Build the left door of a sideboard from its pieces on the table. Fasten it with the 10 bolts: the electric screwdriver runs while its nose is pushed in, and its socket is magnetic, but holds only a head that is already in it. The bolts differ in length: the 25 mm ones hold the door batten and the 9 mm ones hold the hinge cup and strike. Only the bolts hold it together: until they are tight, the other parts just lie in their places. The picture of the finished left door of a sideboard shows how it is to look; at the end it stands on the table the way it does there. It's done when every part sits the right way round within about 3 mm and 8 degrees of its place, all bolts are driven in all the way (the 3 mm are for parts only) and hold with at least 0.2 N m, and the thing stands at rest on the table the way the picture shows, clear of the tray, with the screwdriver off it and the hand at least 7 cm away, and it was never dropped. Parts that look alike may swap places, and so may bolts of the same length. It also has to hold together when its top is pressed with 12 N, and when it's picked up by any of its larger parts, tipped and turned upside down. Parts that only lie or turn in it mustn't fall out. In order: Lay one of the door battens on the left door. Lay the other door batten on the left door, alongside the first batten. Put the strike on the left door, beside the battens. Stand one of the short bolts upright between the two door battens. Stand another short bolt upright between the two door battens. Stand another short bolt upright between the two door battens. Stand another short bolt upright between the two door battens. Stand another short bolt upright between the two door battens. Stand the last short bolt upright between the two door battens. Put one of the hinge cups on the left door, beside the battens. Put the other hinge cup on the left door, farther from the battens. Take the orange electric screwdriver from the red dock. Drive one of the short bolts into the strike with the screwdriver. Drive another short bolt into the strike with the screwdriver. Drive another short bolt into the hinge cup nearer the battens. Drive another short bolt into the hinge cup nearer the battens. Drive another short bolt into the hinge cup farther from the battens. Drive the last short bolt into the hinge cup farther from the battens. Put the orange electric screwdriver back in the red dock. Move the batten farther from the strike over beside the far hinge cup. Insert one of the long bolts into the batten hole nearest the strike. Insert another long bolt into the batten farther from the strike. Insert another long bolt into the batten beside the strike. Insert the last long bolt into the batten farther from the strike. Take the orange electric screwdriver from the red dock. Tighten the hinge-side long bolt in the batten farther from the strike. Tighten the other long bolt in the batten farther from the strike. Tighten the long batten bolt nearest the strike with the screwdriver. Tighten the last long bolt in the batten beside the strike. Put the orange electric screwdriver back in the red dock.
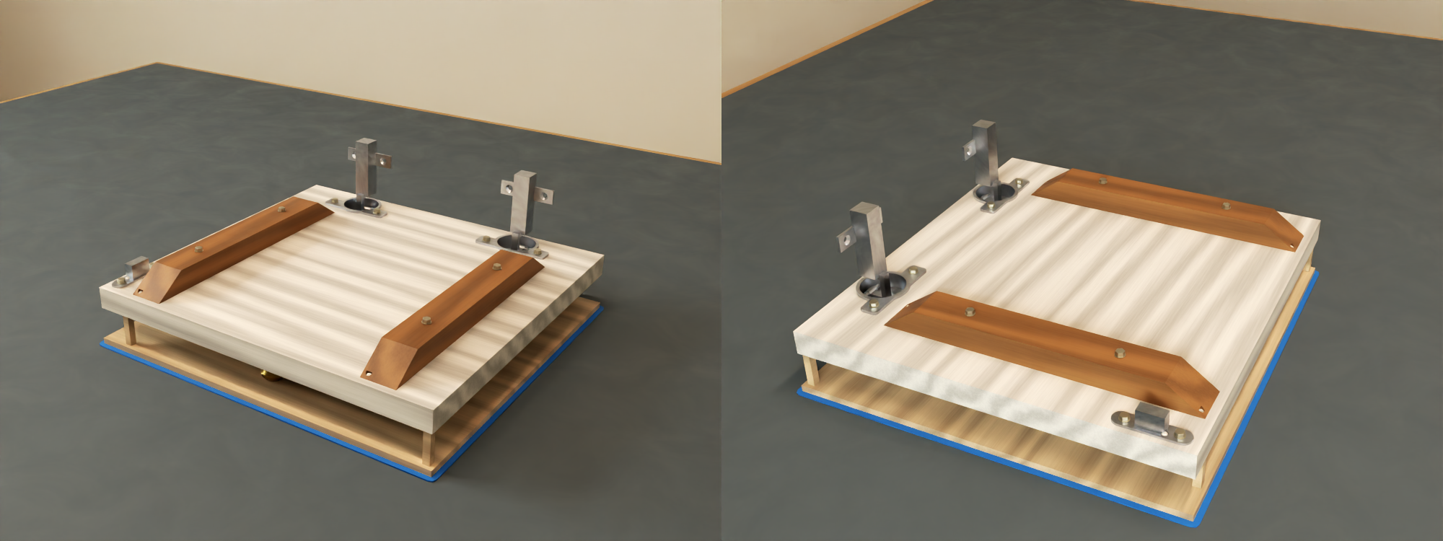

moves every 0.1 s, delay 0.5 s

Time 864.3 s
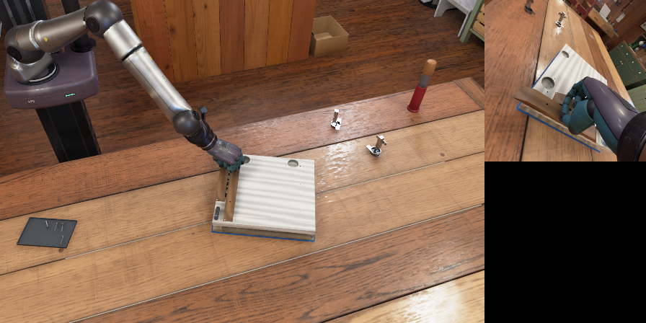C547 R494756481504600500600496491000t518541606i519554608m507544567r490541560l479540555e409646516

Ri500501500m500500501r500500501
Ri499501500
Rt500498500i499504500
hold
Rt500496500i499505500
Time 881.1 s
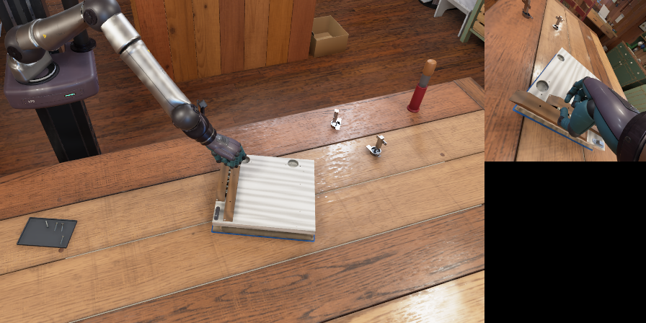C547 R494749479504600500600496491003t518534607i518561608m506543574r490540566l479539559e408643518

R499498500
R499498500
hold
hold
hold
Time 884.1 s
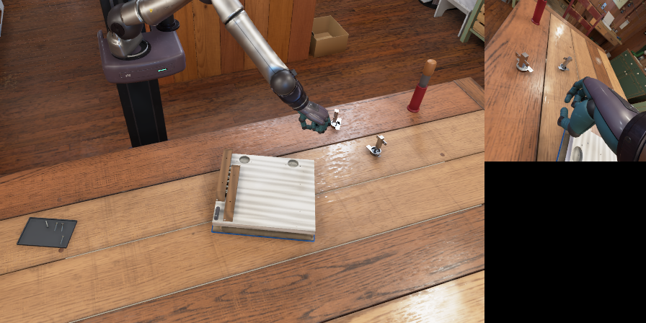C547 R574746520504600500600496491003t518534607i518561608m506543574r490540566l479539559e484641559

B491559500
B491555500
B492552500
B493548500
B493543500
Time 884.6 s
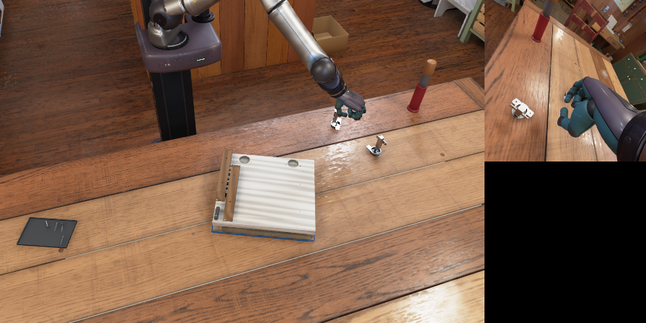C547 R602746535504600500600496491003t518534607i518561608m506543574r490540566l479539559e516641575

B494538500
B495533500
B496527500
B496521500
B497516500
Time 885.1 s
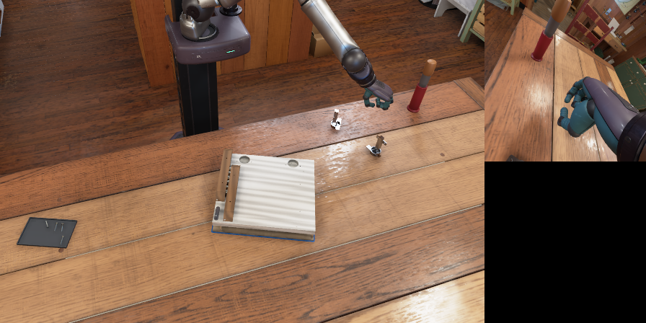C547 R627746547504600500600496491003t518534607i518561608m506543574r490540566l479539559e540641587

B498510500
hold
hold
hold
hold
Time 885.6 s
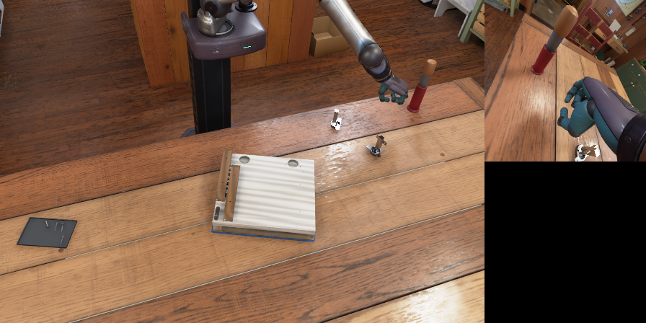C547 R639746554504600500600496491003t518534607i518561608m506543574r490540566l479539559e552641594

hold
hold
hold
hold
hold
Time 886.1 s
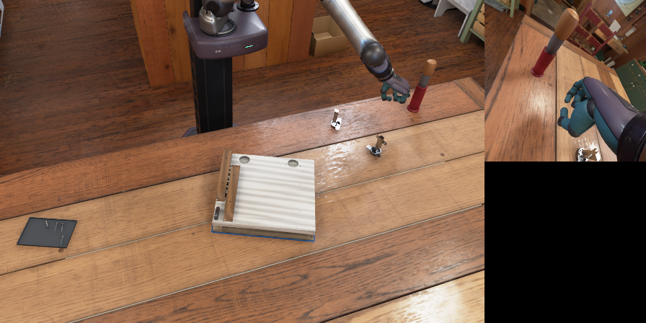C547 R640746554504600500600496491003t518534607i518561608m506543574r490540566l479539559e553641594

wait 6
Ri500500501m500500501
Rt500496505i499505507m500500506
Rt500483515i497520516m499506525
Rt500469517i502535516m498530544
Rt499464512i504534509m498553544
Rt499470503i506524501m498550526
Rt498483498i505511498m503536506
Rt498493498m503517499
hold
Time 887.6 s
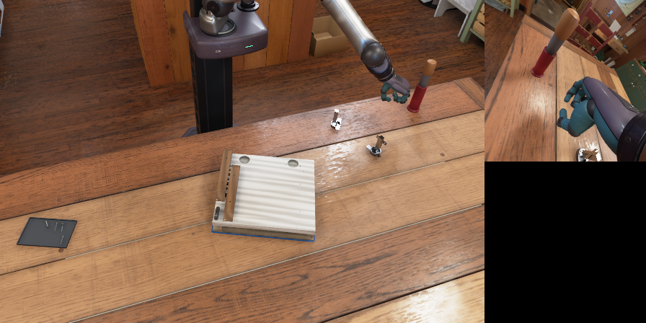C547 R640746554504600500600496491032t518518621i516581624m505549600r490540566l479539559e553641594

hold
Rm500501500
hold
hold
hold
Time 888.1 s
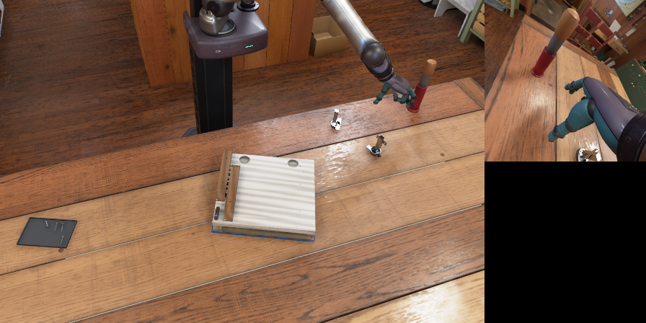C547 R640746554504600500600496491096t516488623i523603625m506605625r490540566l479539559e553641594

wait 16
R497493501
R495485502t500502501i500499500m500497500
R487478504500496500500t500507502i500498501m500496501
R478475506500490500500t500522504i500491502m500489501r500500498l500501498
R472478506500484500500t501535504i500485503m500482501r500500497l500500497
R472483506500480500500t502544500i499478502m500477499l501500497
R474489506500477500500t502528499i499485500m500485499r500500497l501500497
R476492505500476500500t498493497i501487496m500486499r500500502l500500503
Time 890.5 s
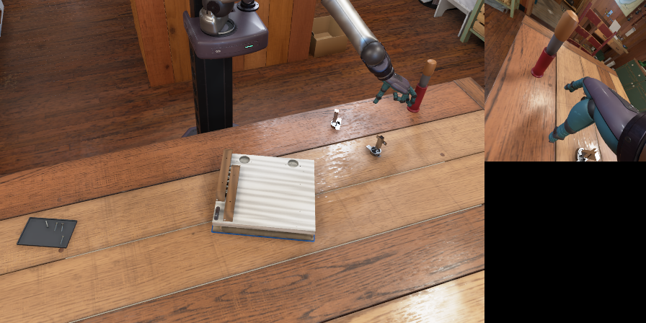C547 R639743554504600500600496491096t515488623i523601626m506605625r490540566l479539559e552638595

R477493503499476500500t496475498i501507497m500504500r500500502
R479494502500476500500t498481499i502506499m500504501
R480495502500476500500t500497498i500501499m500499500r500500502
R481496501500476500500t501499499i500500499m500500499
R481497501500477500500t501496499i500502499m500502499
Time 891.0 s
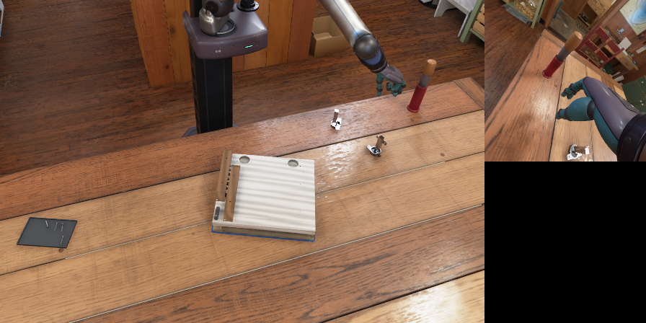C547 R628736557504600500598496517030t517534626i522578628m506580625r490540562l480539555e544630590

R481497501500477501500t501498500i500501500m500502500e497506486
R482497501500477501500t500499500i500500501
R482498500500476500500t500503500i500498500m500498500
R482498500500476500500t500506500i500497500m500498500
R482498500500476500500t501516498i499492499m500493499r500501498l500500498
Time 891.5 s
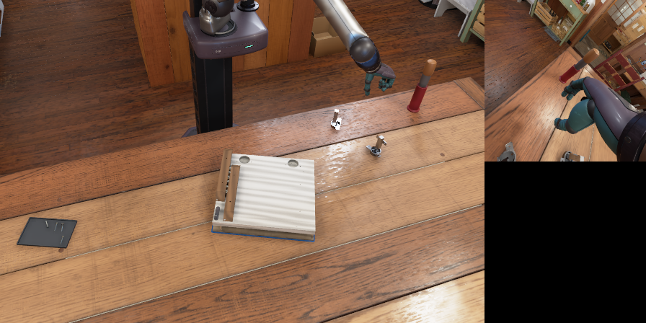C547 R620734557504600501586496551051t514514624i524580625m506580625r490540566l479539560e542630584

R482498500500476500500t502527494i499487498m500487497r500500497l500500497
R482499499499476500500t503536489i498481497m499481495r500500497
R483499499499476500500t499492502i501501501m500501501r500499500l501500500
R484499500499477500500t498481505i501506502m500505503r500500502l500500502
R484499500500477501500t498477506
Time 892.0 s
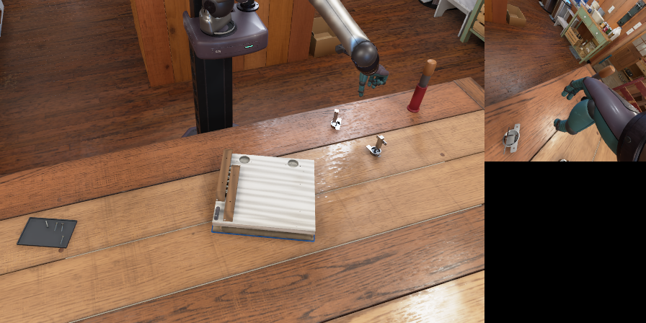C547 R612733557503600501562497578049t515516624i524579625m506580625r490540566l479539560e541633579

R484499500500477501500t500492501i500501500m500501501r500500502
R484499499500476501500t500499500r500500501l500500501
R484500500500476500500t500501500m500499500
R484500500500476500500m500499500
R485500499499476500500e508508504
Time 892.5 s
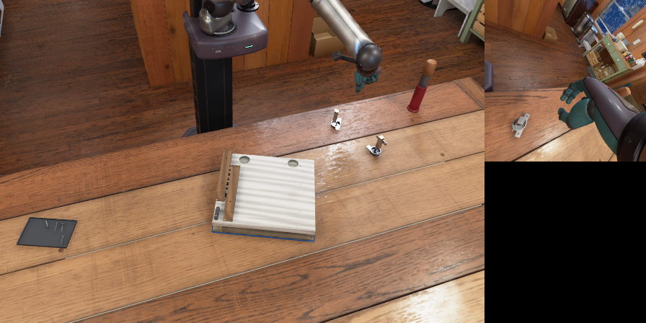C547 R605733556503600501531498595033t515525624i523572625m506572625r490540565l479539558e542636577

R486499499499476500500
R486500499499477500500
R486500498500477501500e511508510
R487500498500477501500
R488500499499476501500e515508518
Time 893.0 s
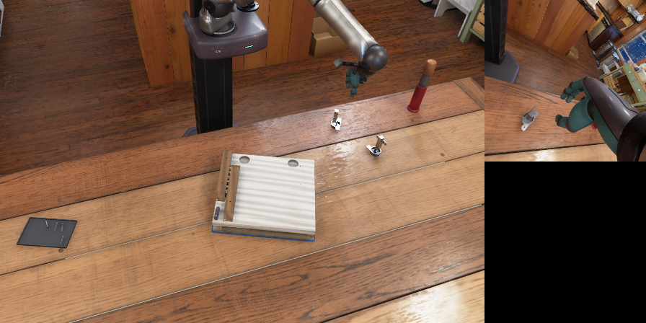C547 R598733556502600502492498600035t515522624i523572625m506572625r490540566l479539559e544639577

R488500498499476500500e514507519
R487501498499476500500e514507521
R487502498500476500500e514508522
R488502498500476500500e514508524
R489502497499476500500e513507524
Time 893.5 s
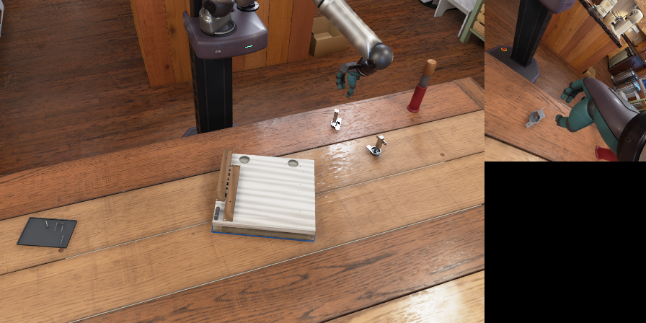C547 R593733555501600502461499592035t515522624i523572625m506572625r490540566l479539559e548641581

R489503497499477500500e513508525
R490504497499477500500e513510527
R491505497499477501500e514512529
R493506496499476500500e514514530
R495509495499477500500e513517527
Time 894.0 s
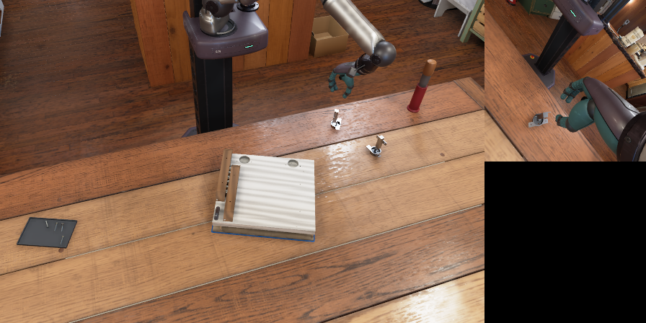C547 R589734554500600501431499572035t515522624i523572625m506572625r490540566l479539559e554644591

R497512494499479500500e512520523
R501516494499485500500e512523516
R504519494500491500500
R504520496
R503518498
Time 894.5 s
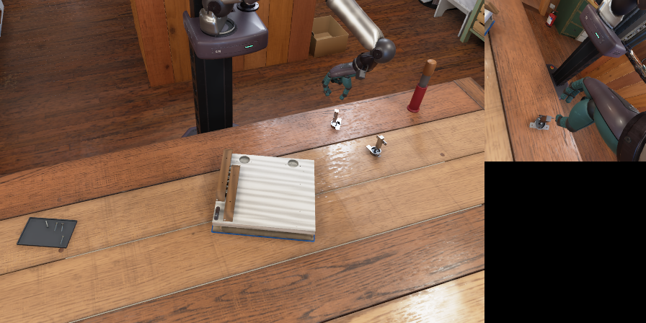C547 R585737551500600501409500540035t515522624i523572625m506572625r490540566l479539559e559648603

R500512500499500500500
R500506501
hold
hold
hold
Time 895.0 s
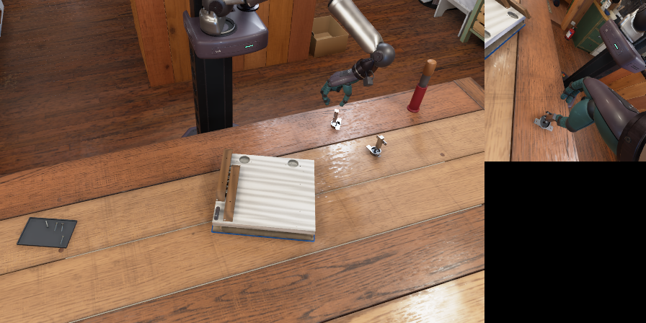C547 R586745549499600501404499527035t515522624i523572625m506572625r490540566l479539559e563657606

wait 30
R500500501
R504501503
R508503505500499500500
R508507505
R505510504
R501512502
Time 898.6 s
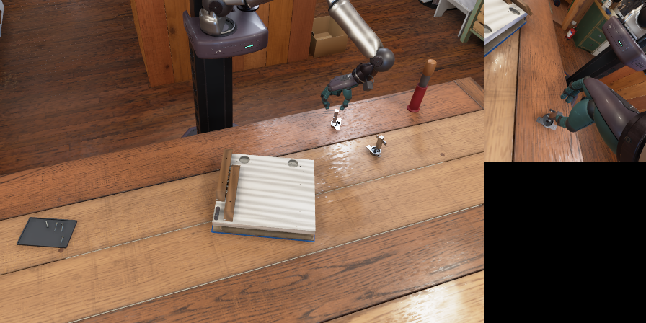C547 R587747549499600500404499527035t515522624i523572625m506572625r490540566l479539559e563658606

R500513500
R499513499
R499514500
R499514500
R499512501
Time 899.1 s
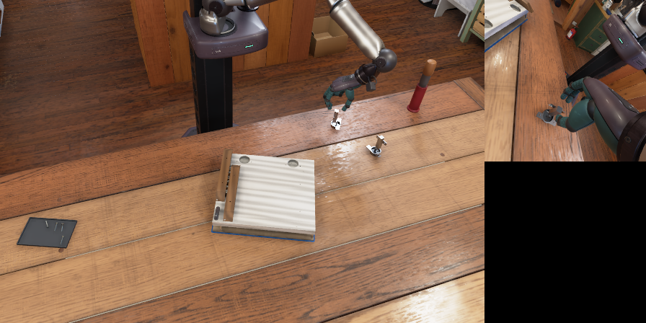C547 R590750551499600500404499526035t515522624i523572625m506572625r490540566l479539559e564661605

hold
hold
hold
hold
hold
